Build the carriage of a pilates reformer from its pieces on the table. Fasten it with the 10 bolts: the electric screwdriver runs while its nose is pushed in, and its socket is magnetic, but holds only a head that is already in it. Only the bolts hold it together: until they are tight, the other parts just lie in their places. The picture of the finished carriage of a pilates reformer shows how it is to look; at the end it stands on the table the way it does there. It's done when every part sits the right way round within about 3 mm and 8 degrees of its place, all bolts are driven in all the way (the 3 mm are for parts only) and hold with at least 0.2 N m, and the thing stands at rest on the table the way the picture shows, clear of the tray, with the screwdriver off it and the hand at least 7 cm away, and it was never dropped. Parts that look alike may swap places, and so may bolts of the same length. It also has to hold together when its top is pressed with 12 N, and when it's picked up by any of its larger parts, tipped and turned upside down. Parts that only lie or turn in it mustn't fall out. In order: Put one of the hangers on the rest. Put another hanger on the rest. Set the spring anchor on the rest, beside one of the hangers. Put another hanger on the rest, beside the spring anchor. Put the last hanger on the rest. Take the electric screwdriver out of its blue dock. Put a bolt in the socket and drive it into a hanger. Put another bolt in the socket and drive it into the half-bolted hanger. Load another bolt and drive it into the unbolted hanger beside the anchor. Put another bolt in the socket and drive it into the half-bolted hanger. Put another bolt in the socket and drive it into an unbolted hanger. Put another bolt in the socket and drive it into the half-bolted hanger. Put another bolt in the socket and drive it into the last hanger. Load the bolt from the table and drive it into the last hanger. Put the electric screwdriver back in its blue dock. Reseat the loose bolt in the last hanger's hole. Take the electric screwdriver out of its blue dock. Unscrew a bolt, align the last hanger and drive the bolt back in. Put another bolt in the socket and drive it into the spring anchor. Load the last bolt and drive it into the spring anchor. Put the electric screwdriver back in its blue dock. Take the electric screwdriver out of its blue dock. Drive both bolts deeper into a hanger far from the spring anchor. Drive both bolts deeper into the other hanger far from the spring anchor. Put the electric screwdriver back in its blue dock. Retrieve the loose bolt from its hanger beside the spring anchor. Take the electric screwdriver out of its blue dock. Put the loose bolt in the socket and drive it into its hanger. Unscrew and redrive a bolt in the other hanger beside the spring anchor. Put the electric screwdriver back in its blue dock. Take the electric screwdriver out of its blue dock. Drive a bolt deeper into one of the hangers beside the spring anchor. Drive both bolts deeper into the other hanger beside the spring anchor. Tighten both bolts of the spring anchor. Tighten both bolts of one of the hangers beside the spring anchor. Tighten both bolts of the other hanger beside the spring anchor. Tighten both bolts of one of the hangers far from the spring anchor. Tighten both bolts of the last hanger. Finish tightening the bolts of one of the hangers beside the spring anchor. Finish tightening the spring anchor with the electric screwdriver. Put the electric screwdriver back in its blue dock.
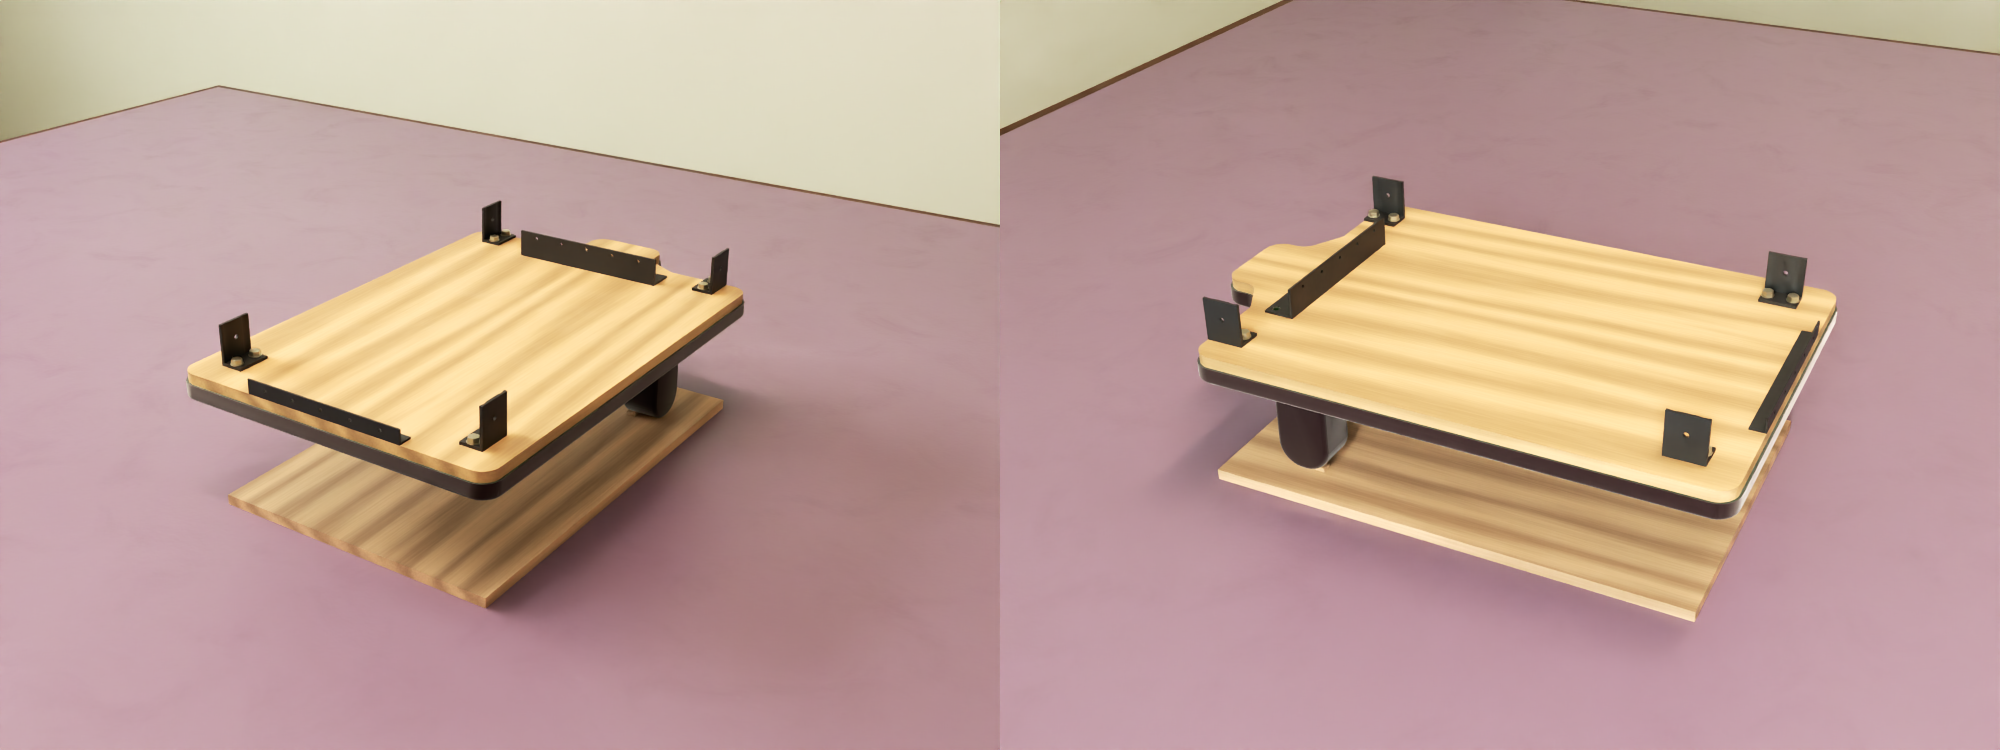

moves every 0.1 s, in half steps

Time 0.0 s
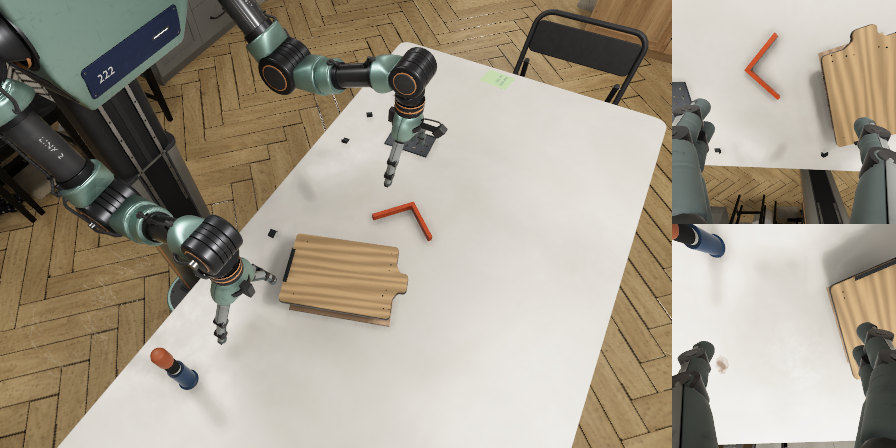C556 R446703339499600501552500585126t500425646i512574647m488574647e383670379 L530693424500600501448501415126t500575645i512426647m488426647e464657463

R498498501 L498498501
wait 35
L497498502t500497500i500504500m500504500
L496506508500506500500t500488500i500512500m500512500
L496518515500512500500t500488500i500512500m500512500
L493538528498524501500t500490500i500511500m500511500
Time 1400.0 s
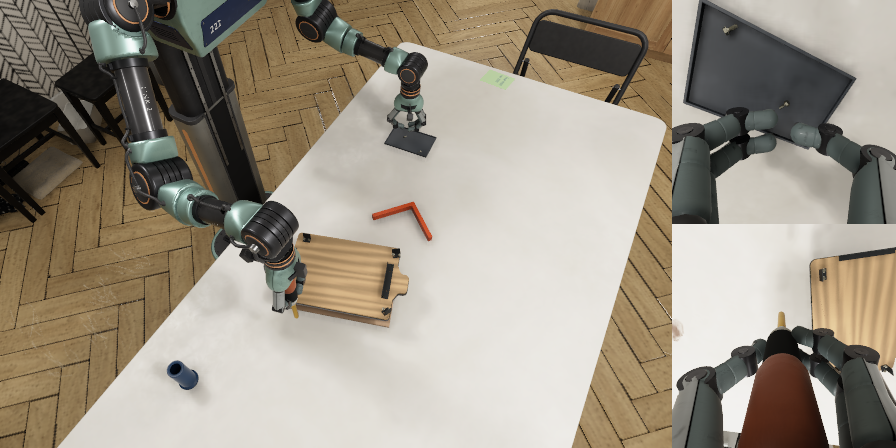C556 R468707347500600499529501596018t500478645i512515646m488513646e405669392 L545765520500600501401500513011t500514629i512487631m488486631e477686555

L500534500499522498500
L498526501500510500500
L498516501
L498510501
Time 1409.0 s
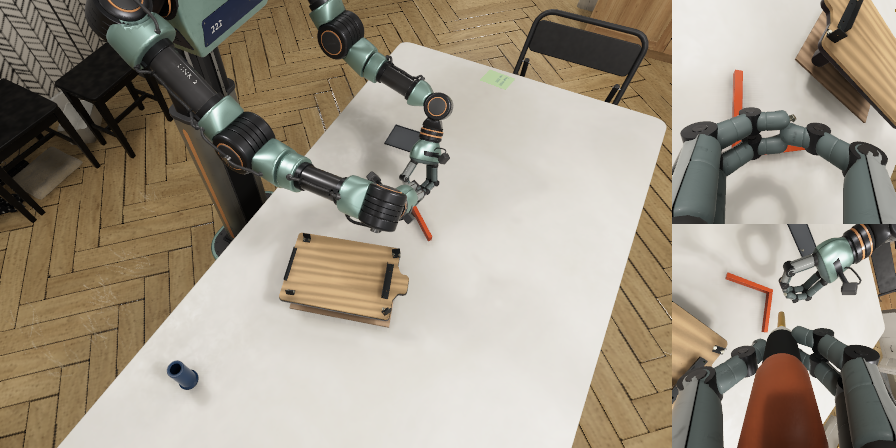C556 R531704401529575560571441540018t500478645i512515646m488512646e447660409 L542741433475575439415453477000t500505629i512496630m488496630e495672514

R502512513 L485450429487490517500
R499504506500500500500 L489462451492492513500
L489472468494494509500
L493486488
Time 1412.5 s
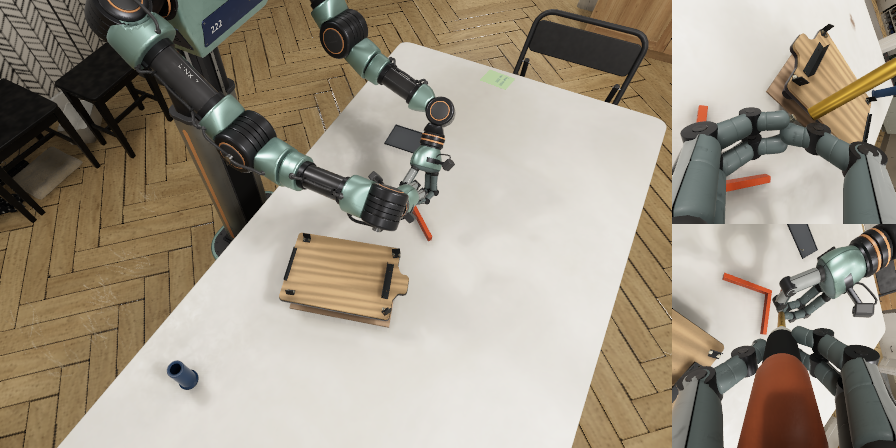C556 R532706402529575560571441540018t500478645i512515646m488512646e447661410 L540733421472568432421443475000t500505629i512496630m488496630e497667508

R501504502
R504508502
R504506505 L497494502
R502504506
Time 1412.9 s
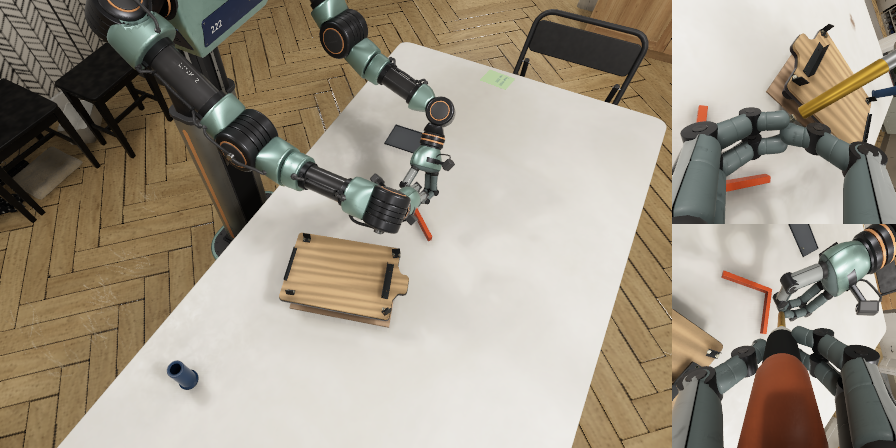C556 R533708402529575560570441540018t500478645i512515646m488512646e448659410 L540733421472568432421443475000t500505629i512496630m488496630e496667508

hold
R499500506
R499500506
R499500506
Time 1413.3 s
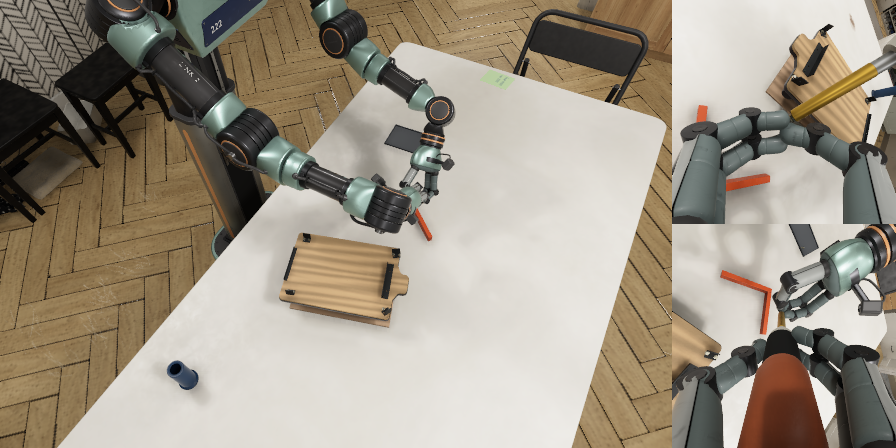C556 R533709403529575560570441540018t500478645i512515646m488512646e448659410 L540733421472568432421443475000t500505629i512496630m488496630e496668508

R498500507
R499502508
L497496502
R499500506497490492500
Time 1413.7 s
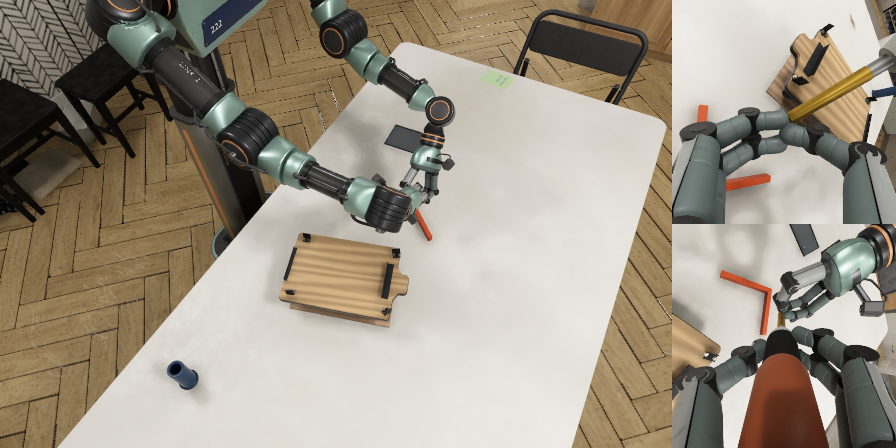C556 R533709403529575560571441540018t500478645i512515646m488512646e449659411 L540733421472568432421443475000t500505629i512495630m488496630e496668508

R498498504487464472500 Lm500502499
R498496504480442455500 Lt500498498i500504498
R498496504476434448500 Lt500497498m500503499
R498496504483454463500 Li500505498
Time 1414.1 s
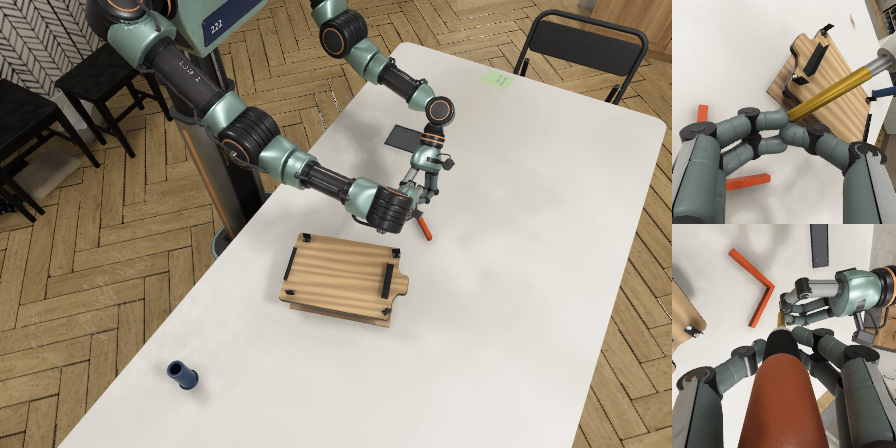C556 R533709404527575561537434565018t500478645i512515646m488512646e449658411 L540733421472568432421443475000t500505628i512495630m488496630e496668508

R497498502500502500500
R497498502516546535500
R497498502522566551500
R498498504524570552500 Lt500496498
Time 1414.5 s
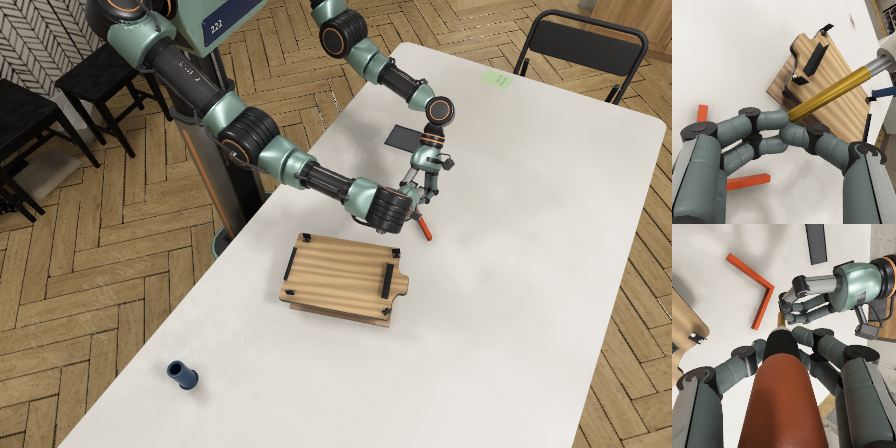C556 R533710403528575560557437552018t500478645i512515646m488512646e449659411 L540733421472568432421443475000t500505629i512496630m488497630e496668508

R498498504524572552500 Lt500498499i500503499m500502499
R497498502524570552500 Lt500497498i500504498
R497498502524568552500 Lt500498498
R497498502515546534500
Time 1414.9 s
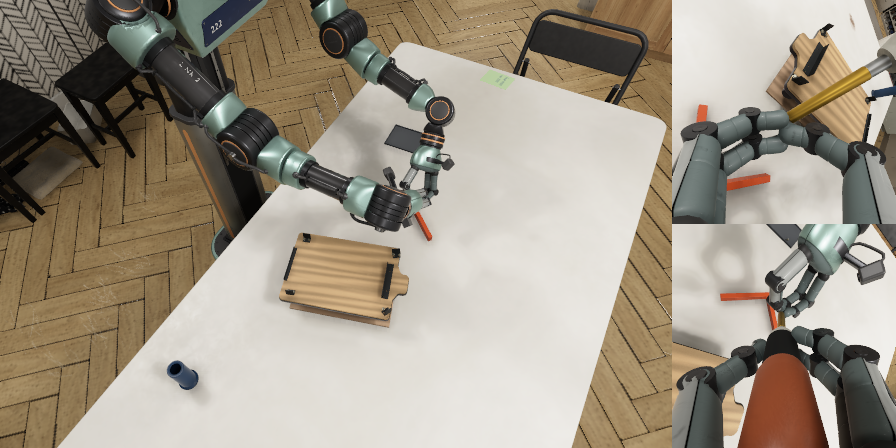C556 R533710403529576559592460506018t500478645i512515646m488512646e448660411 L540733421472568432421443475000t500505629i512496631m488496630e496668508

R498498504498498497500
R499498506484454465500 Lt500498499i500503499
R501496504478434449500
R500496503480440453500 Li500504498
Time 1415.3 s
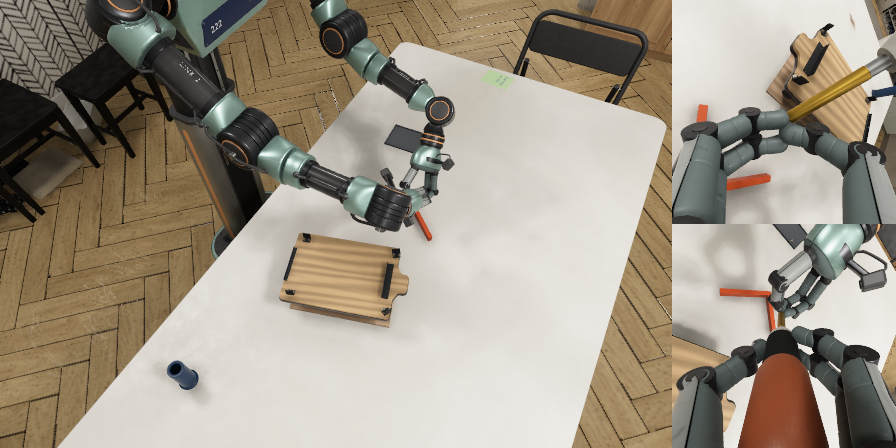C556 R533710403529575559583449524018t500478645i512515646m488512646e448660411 L540733421472568432421443475000t500505629i512496631m488496630e496668508

R497494502489464471500 Lt500498498
R496492501
hold
R496494501 Li500503499
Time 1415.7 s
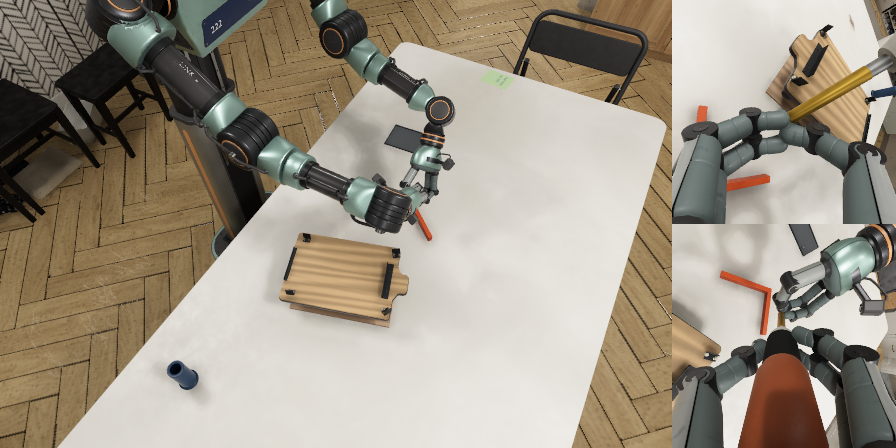C556 R533709403529575560571441539018t500478645i512515646m488512646e448659411 L540732421472568432421443475000t500505629i512496630m488496630e496668508

hold
hold
R498496501
Li500502499
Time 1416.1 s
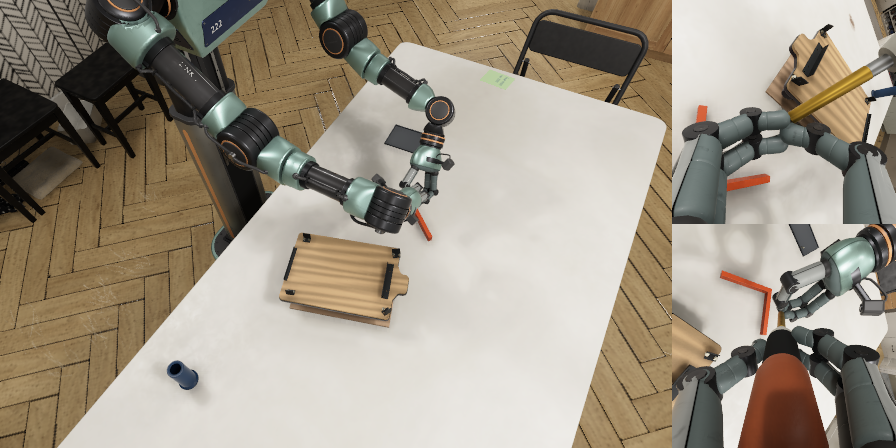C556 R533709403529575560571441539018t500478645i512515646m488512646e448659411 L540733421472568432421443475000t500505629i512496630m488497630e496668508

hold
hold
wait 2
R496492501
hold
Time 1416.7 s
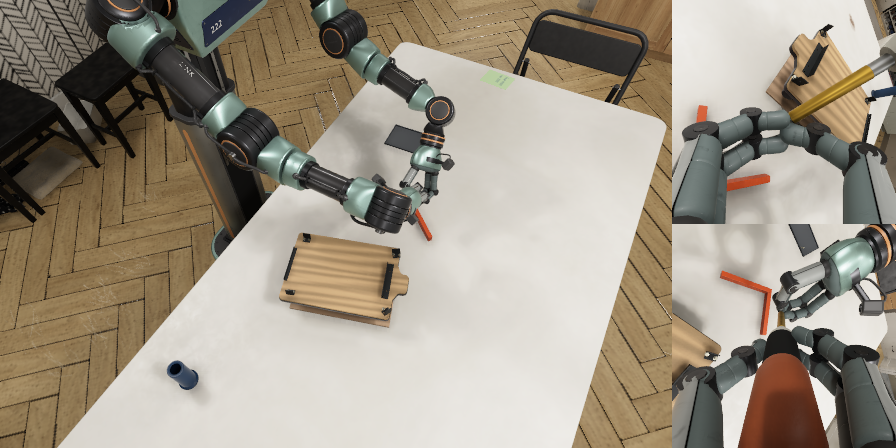C556 R533709403529575560571441539018t500478645i512515646m488512646e448659411 L540733421472568432421443475000t500505629i512497630m488497630e496668508

hold
R497494500
hold
hold
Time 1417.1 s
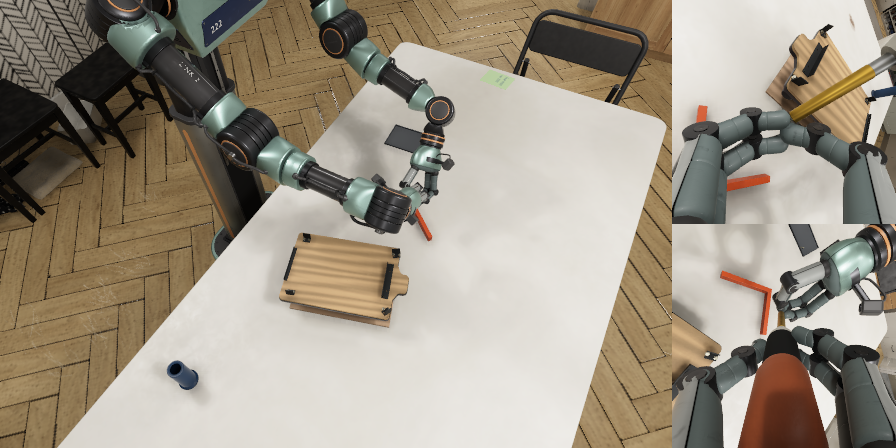C556 R533709403529575560571441539018t500478645i512515646m488512646e448659410 L540733421472568432421443475000t500505629i512497630m488497630e496668508

hold
hold
hold
hold
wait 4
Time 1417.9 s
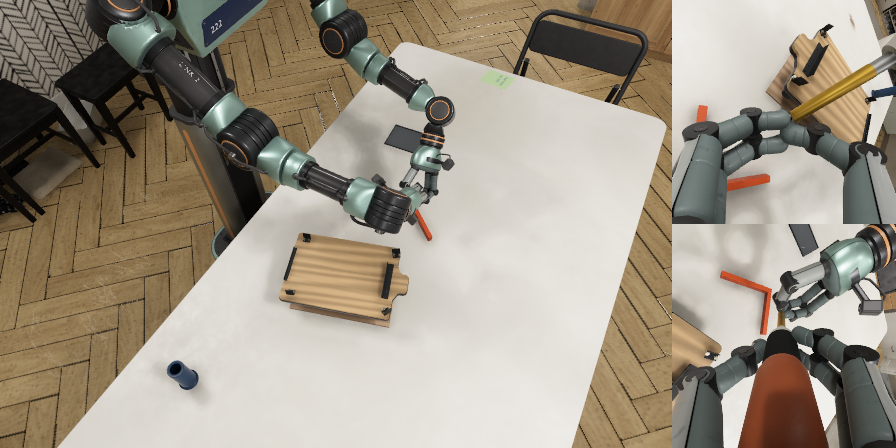C556 R533709403529575560571441539018t500478645i512515646m488512646e448659410 L540733421472568432421443475000t500505629i512497630m488497630e496668508

hold
Rt500531484
hold
hold
Rm500475487
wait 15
L497498502m500501499
Lt500502500i500498500m500497500
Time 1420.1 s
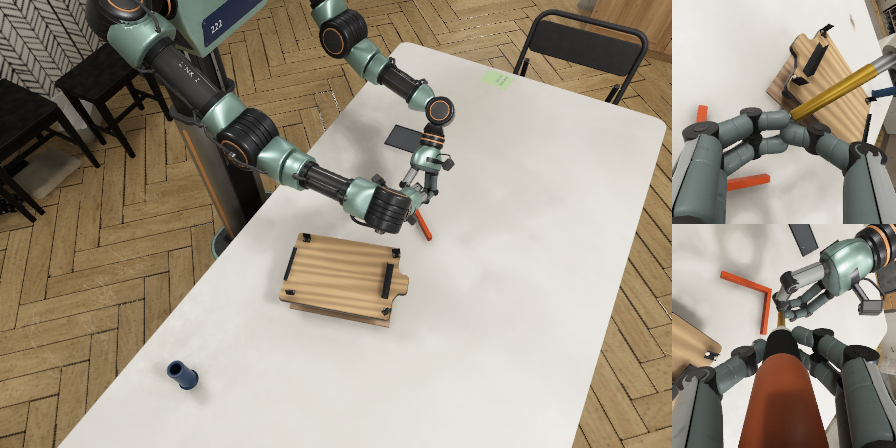C556 R533709403529575560571441539018t500478645i512515646m488512646e448659410 L540733421472568432421443475000t500505629i512497630m488496630e496668508

Lt500507500i500493500m500492500
Lt500509501i500490501m500491501
Li500491501
Lt500504500i500495500
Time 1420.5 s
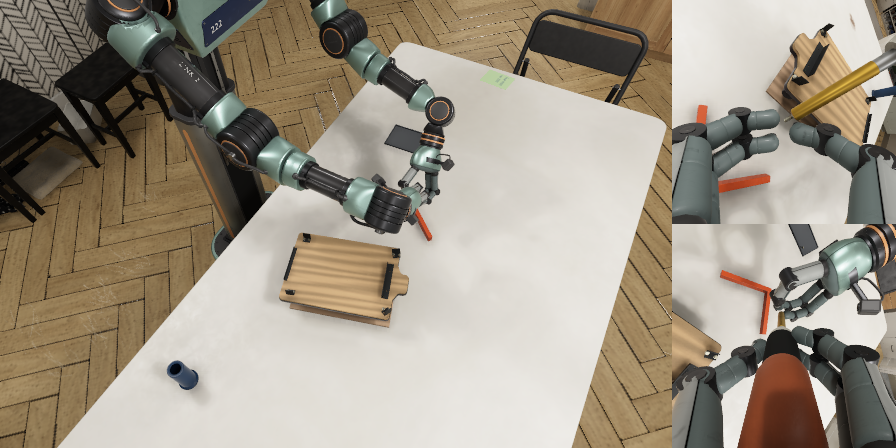C556 R533709403529575560571441539018t500478645i512515646m488512646e448659410 L540733421472568432421443475009t500514630i512487631m488488631e496668508

Lm500498500
hold
R496496501498500501500 L499498506499504498500
R495492496497502502500 L501502512497510490500
R492490486494508509500 L504508522495522476500
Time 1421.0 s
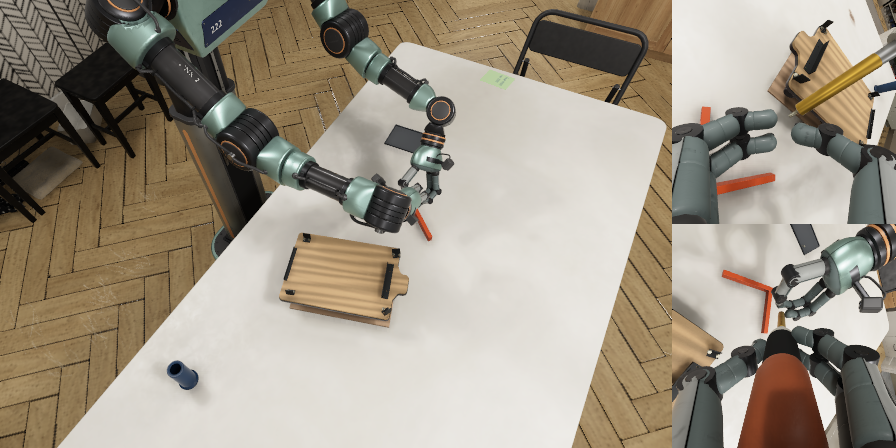C556 R533708402528576559572443539018t500478645i512515646m488512646e448659410 L540734422472569433418447480011t500515629i512486631m488487631e497667508

R485490466488522521500 L506518538493538460500
R480494445481538534500 L511524552491554447500
R474502427471556549500 L513532565490568436500
R471510417463568555500 L514534569489578431500
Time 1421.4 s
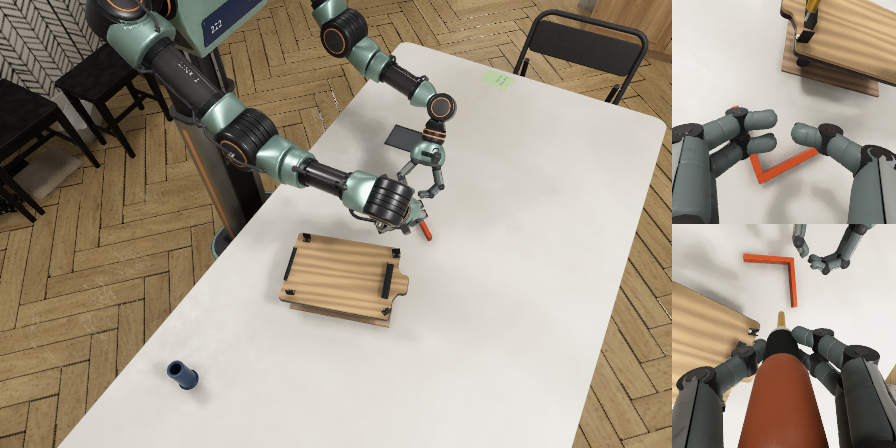C556 R528709389520590538594471520018t500478645i512515646m488512646e448659409 L543740433474575439404483520011t500515629i512486631m488487631e497670512

R469516408458576554500 L516536575489584428500
R470518415458572544500 L518530571489584431500
R474518427462560533500 L515532574491588434500
R480516450471542521500 L512530573494590438500
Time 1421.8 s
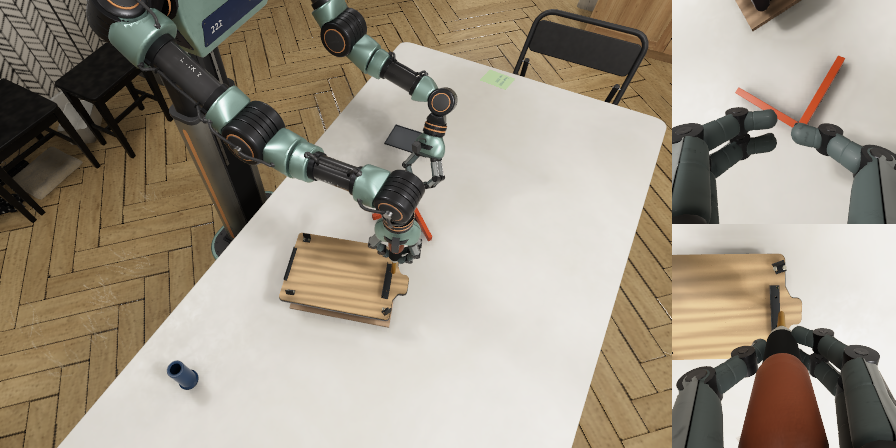C556 R523714371503600506598498478018t500478645i512515646m488512646e452654410 L546747447477583449436527572011t500515629i512486631m488487631e496673518

R486512471481526511500 L513528575493592440500
R492506489489512506500 L513526575494592445500
R493500498 L514522577495596446500
R497496502 L511522576498598450500
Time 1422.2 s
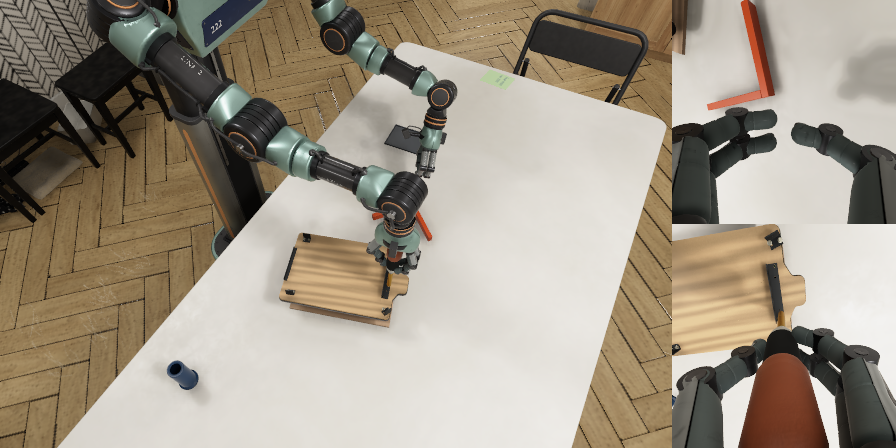C556 R522716368499600500595501470018t500478645i512515646m488512646e454653410 L549753463480589459506543590011t500515629i512486631m488487631e496676524

L509518576497600452500
L507518580500602456500
L507514580500602460500
L508514581503604463500
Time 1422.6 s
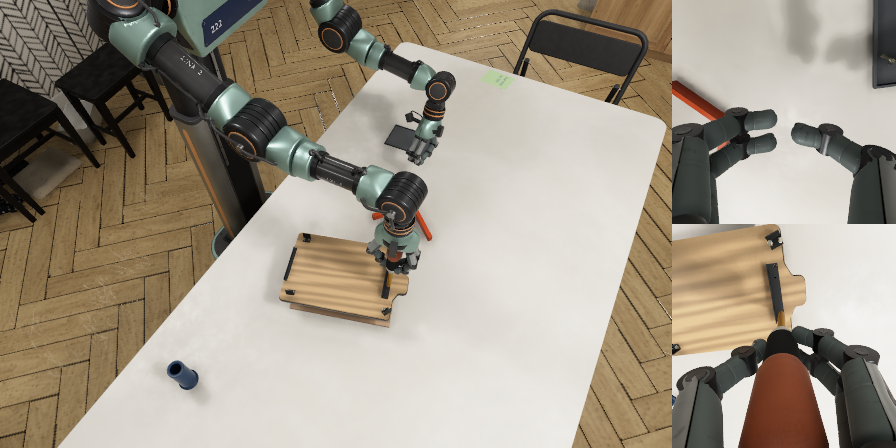C556 R522716368499600500595501470018t500478645i512515646m488512646e454653410 L552757480484595472575530559011t500515629i512486631m488487631e494678531

L506514582502606466500
L504512579503600470500
L502508570505590476500
L502504556504576482500
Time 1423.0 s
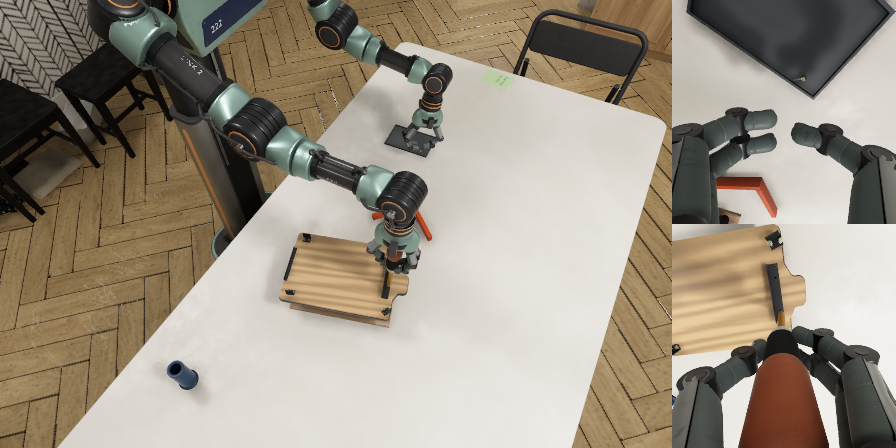C556 R522716368499600499595500470018t500478645i512515646m488512646e454653410 L553760496487598485599512498011t500515629i512486631m488487631e491681538

L501502539503554488500
L499502523502532493500
hold
L498498504502504499500
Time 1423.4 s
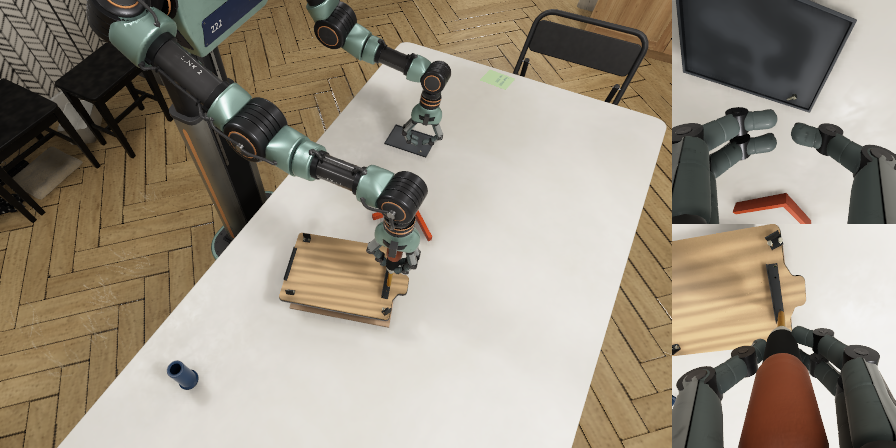C556 R522716368499600499595500470018t500478645i512515646m488512646e454653410 L554760500489599489597509478011t500515629i512486631m488487631e490681540

hold
hold
hold
hold
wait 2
